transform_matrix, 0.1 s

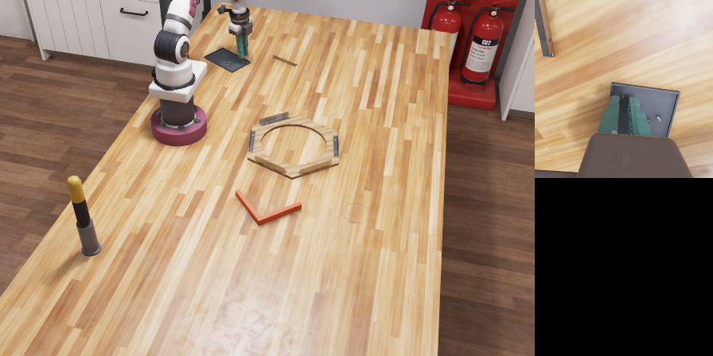R 83 433 44, 4 13 -99, -48 -87 -13, 11. Camera 603 -1361 1107, -17 73 -66, 97 25 2
matrix: 0.879 -0.476 0.038 0.083 -0.477 -0.870 0.128 0.433 -0.027 -0.130 -0.991 0.044; gripper: 0.011

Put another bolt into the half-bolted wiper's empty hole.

matrix: 0.879 -0.476 0.039 0.081 -0.477 -0.870 0.127 0.435 -0.027 -0.130 -0.991 0.039
